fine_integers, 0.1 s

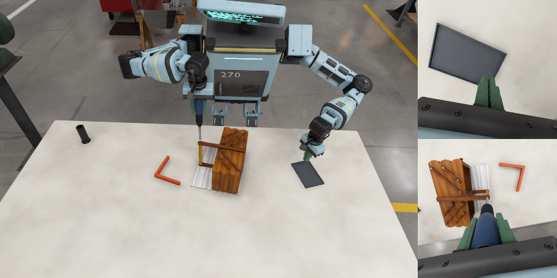R 428 -182 1109, 0 0 -100, 1 -100 0, 34. L 404 324 813, 0 -3 -100, -88 -47 2, 2. Base. Camera 1283 -98 1823, -70 -4 -71, -5 100 0
42767,-18213,110869,-31384,-87,37,3399,40350,32390,81263,26701,-16015,242,174,0,0,0

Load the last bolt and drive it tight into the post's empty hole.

42700,-17955,112444,-31387,-82,29,58,40441,32275,82320,28076,-11944,539,0,0,-15,0
